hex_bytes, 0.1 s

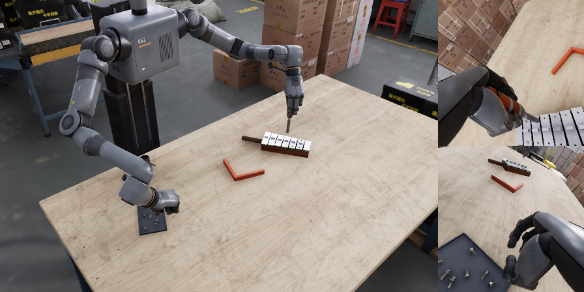R -189 932 894, -9 98 18, 88 -1 48, 3, tips 17 32 108, 25 60 109, 6 44 75, -13 40 67. L 289 777 1312, 3 100 2, -8 -2 100, 21, tips 17 -27 123, 25 -65 124, 6 -65 125, -14 -43 56. Base. Camera 991, 0 59 81, 100 1 0

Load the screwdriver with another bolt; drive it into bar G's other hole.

7F079284A7C2778763F7C80080080080080080080080080080080080077A863836804802810EED800800800800800800800800800800800800800800800
